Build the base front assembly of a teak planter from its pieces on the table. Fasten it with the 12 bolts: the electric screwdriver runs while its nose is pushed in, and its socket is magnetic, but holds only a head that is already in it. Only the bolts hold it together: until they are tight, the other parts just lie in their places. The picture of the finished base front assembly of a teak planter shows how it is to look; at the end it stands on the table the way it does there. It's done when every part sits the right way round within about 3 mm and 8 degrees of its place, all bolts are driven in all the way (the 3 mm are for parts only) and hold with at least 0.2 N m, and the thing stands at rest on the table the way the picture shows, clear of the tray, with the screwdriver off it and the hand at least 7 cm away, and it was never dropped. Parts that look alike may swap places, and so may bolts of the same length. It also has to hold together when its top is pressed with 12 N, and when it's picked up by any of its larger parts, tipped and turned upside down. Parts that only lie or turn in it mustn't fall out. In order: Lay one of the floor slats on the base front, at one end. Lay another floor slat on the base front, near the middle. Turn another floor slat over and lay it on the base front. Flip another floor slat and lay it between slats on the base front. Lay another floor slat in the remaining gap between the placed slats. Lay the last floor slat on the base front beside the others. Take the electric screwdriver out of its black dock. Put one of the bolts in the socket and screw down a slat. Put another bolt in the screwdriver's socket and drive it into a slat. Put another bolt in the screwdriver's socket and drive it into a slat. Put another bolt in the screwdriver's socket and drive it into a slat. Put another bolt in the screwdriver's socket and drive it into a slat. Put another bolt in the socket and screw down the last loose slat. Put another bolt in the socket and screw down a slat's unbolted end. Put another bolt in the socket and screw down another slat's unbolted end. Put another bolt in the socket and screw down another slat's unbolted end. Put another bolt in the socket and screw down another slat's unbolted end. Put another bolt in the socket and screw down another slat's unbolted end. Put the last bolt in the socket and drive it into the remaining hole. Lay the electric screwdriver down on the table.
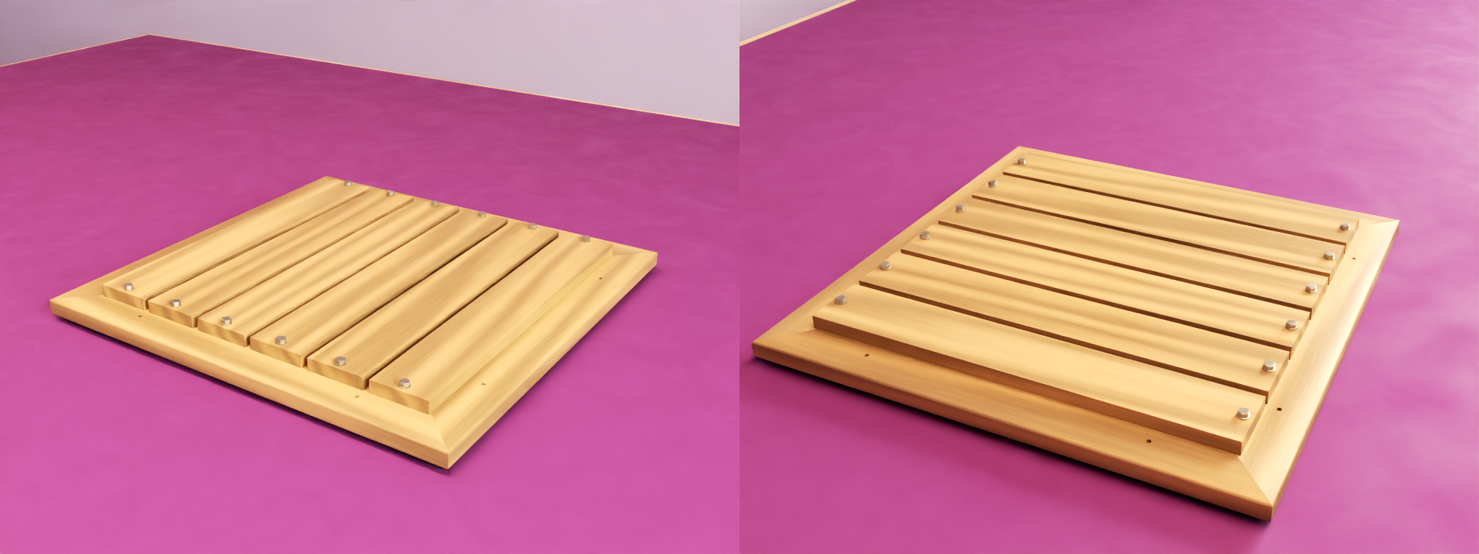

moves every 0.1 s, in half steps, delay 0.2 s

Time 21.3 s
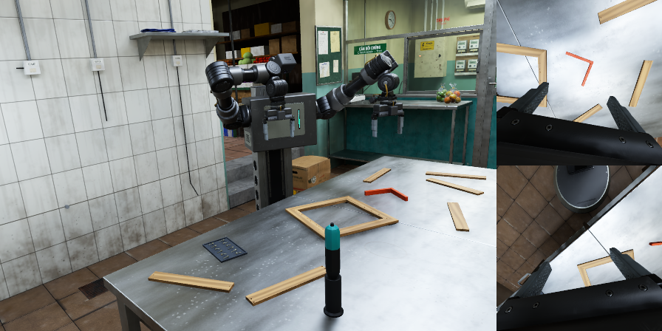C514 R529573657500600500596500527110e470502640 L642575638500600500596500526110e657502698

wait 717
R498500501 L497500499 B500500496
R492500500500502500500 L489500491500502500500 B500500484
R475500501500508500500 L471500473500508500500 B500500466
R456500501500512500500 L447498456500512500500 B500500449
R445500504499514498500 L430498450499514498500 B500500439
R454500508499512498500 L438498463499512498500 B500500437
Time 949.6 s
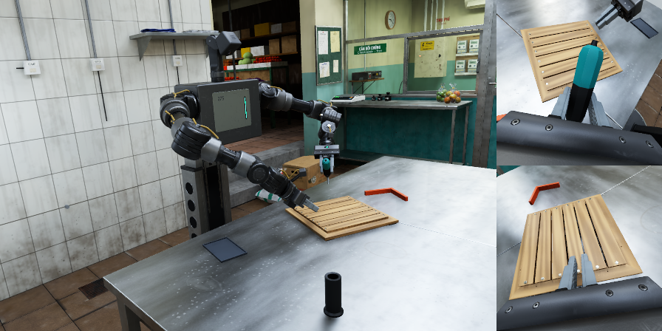C514 R553624569572564525533500406010e450546536 L581613643486576437403502524032e600558748

R477486480 L567526576539502492500
R477486480 L569524575539502490500
R480486481 L567524576539502490500e514474479
R481484481 L567522576541502490500e517464474
R482486483 L567522576539502490500e516458472
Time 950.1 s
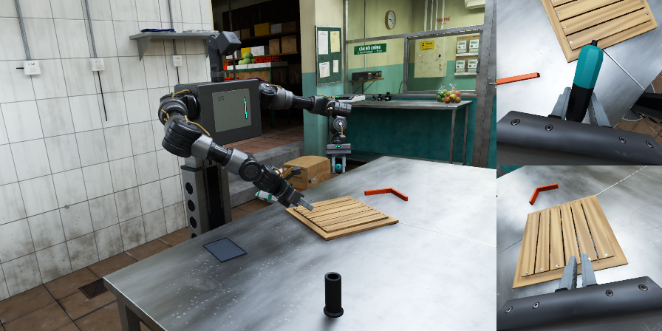C514 R547620563572564525533500406010e443543534 L599620662492594466403501526032e603551746

R483488484 L567524576539502490500e516456470
R483490486 L556536566533502492500e514468471
R485490486 L546546553527500494500e511480469
R488492489 L527554534517500495500
R493492492 L514554517510500497500
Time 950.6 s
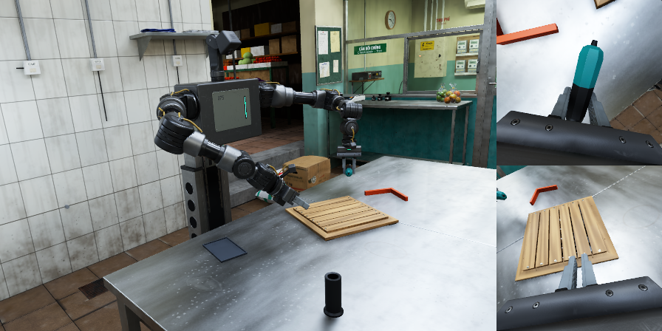C514 R543617559572564525533500406010e438540533 L614629679498600495404500527032e606543739

R494494494 L502552508
R494494495 L500542500
R495498497 L498528501
hold
hold
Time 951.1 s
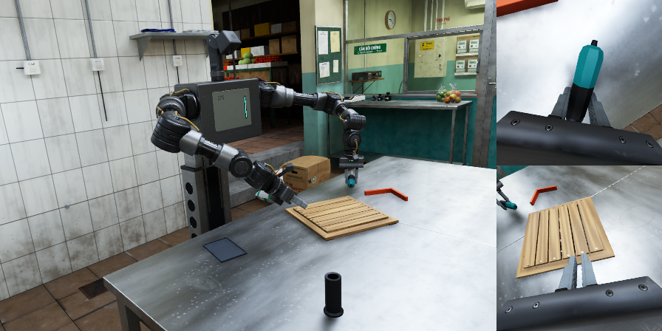C514 R542616558572564526533500406010e437539532 L615641682499600499404500527032e606548736

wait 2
L500498500
L500500500
L500502500
L500504500
L500504500
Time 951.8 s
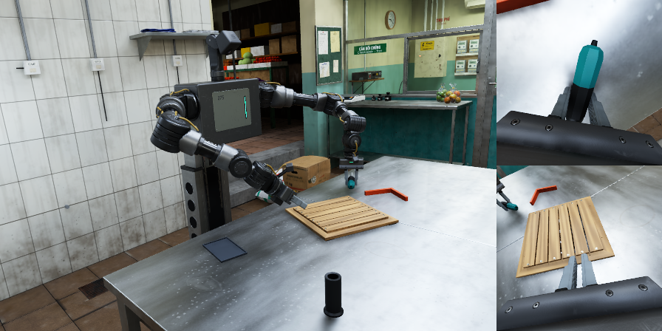C514 R542616558572564526533500406010e437539532 L616642682499600499404500527032e606548736

L498502501
L498502501
L498502501
L500504500
L500506500
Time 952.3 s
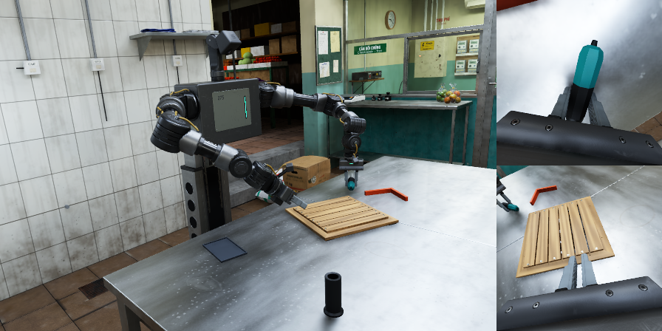C514 R541616558572564526533500406010e437539532 L615643682500600499404500527032e606549736

L500498500
hold
hold
hold
hold
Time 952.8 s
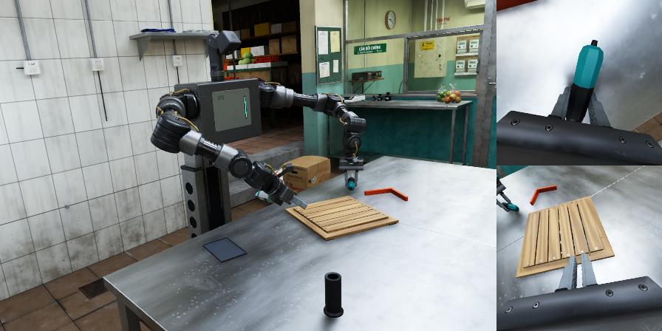C514 R542616558572564526533500406010e437539532 L615643682500600499404500527032e606549736

hold
L500500500500500500514
hold
hold
hold
hold
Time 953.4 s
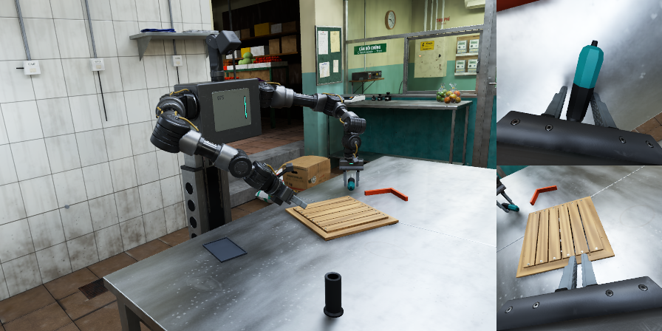C514 R541616558572564526533500406010e437539532 L616643682500600499404500527046e606549736

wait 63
R495500497 L500492500
R486500494 L500474500
R471500486 L500454500499502498500
R453498477 L500436500497506497500e503462516
R438498469 L497432499493514492500
R429500467 L497444497486526483500
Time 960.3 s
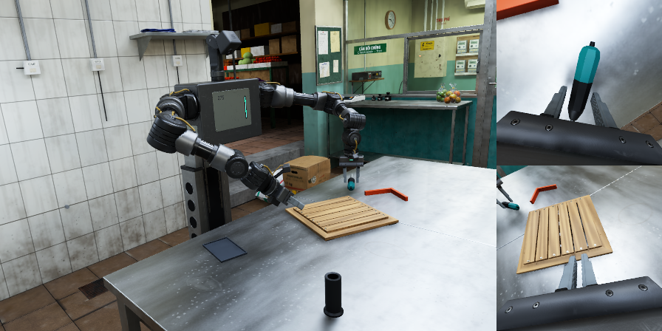C514 R536616555572564525533500406010e431539531 L616635682501600498404501529046e606544738

R424502465 L494460495482536474500
R424500465 L496462493478544469500
R429498465 L494464494479544467500
R434500468 L494466494484540467500
R444500473 L496474495488530474500
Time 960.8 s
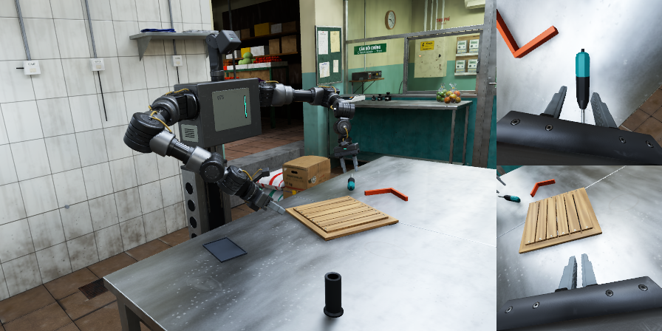C514 R518616546573564525533500406010e413537531 L615623680519596480421527555046e603539752

R458502479 L499482496492522481500
R475502487 L499490498495512489500
R490500495
hold
R500500500 L500500500500500500500
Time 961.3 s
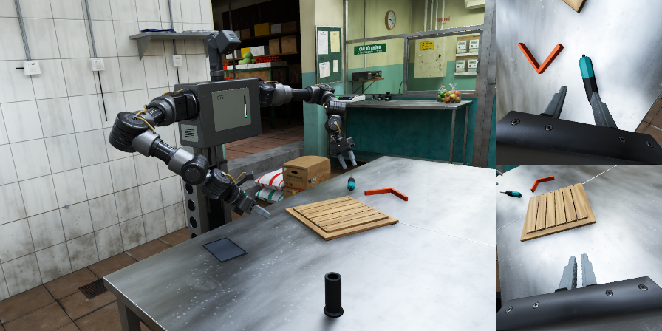C514 R508616541572564526533500406010e405536532 L614619679529591470436542565046e599538759

hold
hold
hold
hold
hold
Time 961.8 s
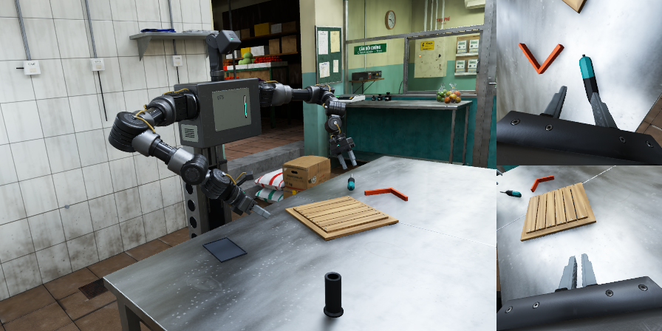C514 R508616541572564525533500406010e405536532 L614619679529591470436542565046e599538759

hold
hold
hold
hold
hold
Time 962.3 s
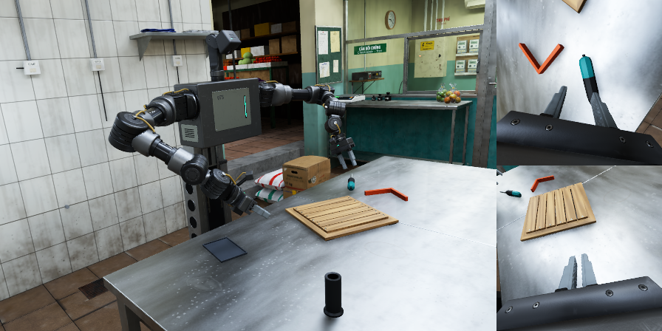C514 R508616541572564525533500406010e405536532 L614619679529591470436542565046e599538759

done
